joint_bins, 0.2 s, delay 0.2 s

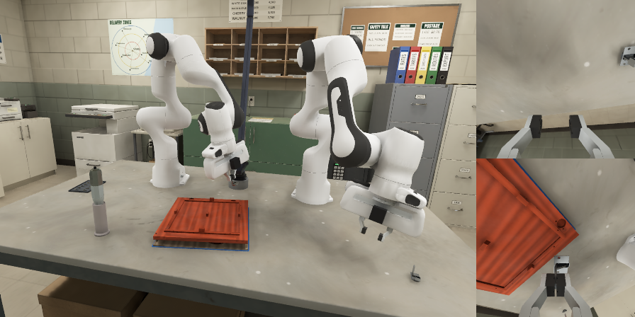R joints 32 4 24 146 25 29 -23, 310 34 156, -14 19 -97, -82 52 22, 2. L joints 17 18 -32 135 40 34 -72, 555 489 119, 10 -19 -98, 41 90 -13, 33. Camera 1290 263 494, -95 -20 -25, -21 98 3

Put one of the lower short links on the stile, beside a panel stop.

135 136 126 128 88 126 122 1 120 151 127 108 125 129 139 137
